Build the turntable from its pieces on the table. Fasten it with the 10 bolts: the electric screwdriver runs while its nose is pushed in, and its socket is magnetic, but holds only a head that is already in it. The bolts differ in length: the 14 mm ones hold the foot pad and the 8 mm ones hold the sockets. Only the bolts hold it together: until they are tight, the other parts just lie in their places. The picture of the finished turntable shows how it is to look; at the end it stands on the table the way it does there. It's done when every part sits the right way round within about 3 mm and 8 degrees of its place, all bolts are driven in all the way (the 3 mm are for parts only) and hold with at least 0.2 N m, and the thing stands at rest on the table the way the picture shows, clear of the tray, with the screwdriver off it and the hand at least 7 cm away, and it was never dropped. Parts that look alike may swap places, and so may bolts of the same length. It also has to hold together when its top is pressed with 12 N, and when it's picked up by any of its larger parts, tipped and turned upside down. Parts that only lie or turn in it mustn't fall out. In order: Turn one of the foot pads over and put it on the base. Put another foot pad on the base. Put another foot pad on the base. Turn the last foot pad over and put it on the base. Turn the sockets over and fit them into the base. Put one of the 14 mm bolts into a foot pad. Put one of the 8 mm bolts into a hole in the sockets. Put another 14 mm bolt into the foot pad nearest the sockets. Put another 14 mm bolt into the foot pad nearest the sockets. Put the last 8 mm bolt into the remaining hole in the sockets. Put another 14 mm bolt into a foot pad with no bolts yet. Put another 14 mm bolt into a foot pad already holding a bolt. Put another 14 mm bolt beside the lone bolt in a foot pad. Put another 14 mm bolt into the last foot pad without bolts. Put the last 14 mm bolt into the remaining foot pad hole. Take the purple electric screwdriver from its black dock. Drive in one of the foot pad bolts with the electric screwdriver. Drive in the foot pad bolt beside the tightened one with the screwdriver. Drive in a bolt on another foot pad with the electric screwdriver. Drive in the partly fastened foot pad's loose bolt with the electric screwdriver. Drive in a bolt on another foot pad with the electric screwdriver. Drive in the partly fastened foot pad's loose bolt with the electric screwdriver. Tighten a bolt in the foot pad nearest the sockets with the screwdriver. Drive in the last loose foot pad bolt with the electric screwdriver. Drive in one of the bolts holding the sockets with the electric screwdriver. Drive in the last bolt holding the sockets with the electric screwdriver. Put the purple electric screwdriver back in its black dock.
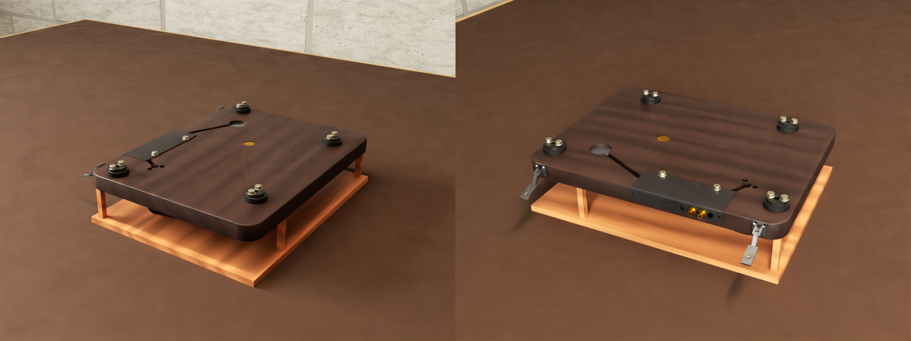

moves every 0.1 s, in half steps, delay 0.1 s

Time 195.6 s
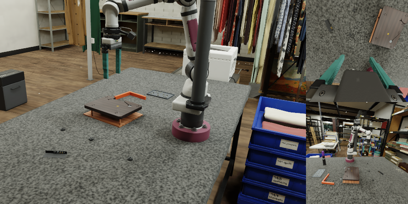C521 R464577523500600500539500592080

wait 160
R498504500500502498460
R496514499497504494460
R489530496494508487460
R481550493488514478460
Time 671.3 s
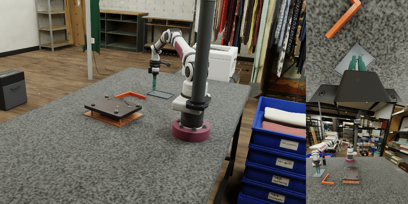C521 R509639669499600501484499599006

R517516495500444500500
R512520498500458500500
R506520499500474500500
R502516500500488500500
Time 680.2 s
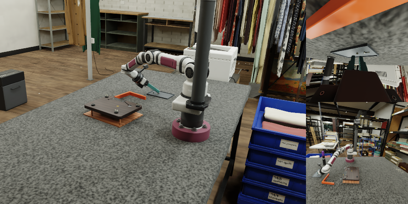C521 R515641670575559529464500593012

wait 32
R500504500
R500508500
R500512500
R500510500
R500508500
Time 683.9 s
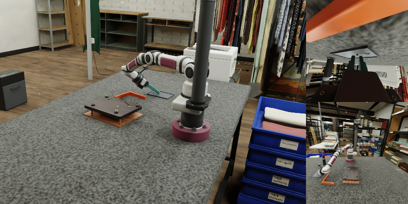C521 R515643670575559529464500593012

R500506500
R500504500500500500497
R500502500500500500508
hold
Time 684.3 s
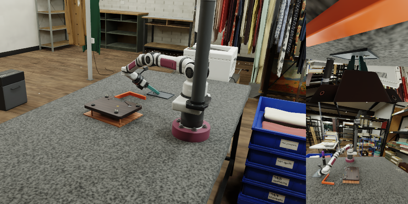C521 R515643670576559529464500593012

hold
R500502500498500500497
hold
hold
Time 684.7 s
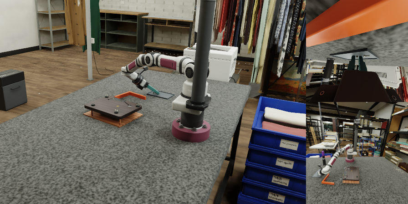C521 R515643670576559529464501593010

hold
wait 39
R500498500
R500494500
R497484496498500502500
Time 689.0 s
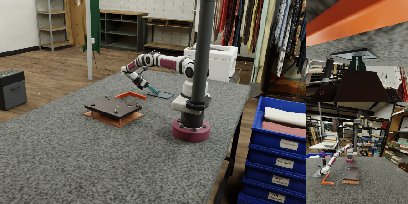C521 R515643670576559529464501593007

R491474491496498503500
R477466481490496504500
R460460468483492507500
R444460452474488512500
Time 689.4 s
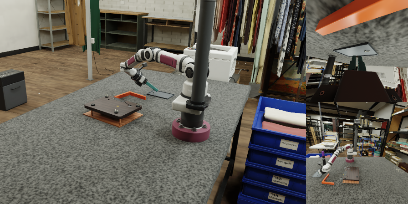C521 R510636666573563527460506592007

R429464438468486517500
R422470430466484518500
R421472428465482520500
R421476426465480520500
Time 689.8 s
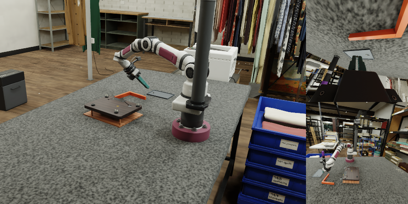C521 R497630654563575521450519585007

R419478424465478522500
R419480422465478524500
R420480422463478524500
R422480419465476524500
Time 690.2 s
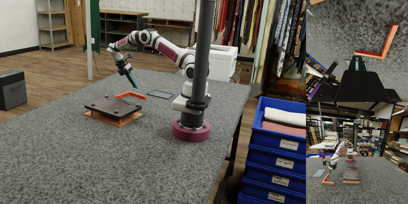C521 R478625637546589508432529567007

R424480419466474526500
R424484417466474526500
R424488417466474526500
R424490417466474526500
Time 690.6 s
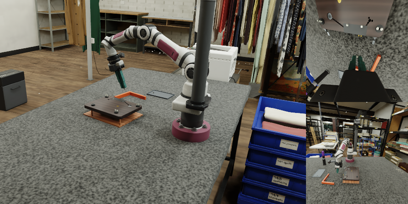C521 R464622622532595496418529549007

R423492415466472528500
R425492415468472527500
R427494414468472527500
R431498412466472530500
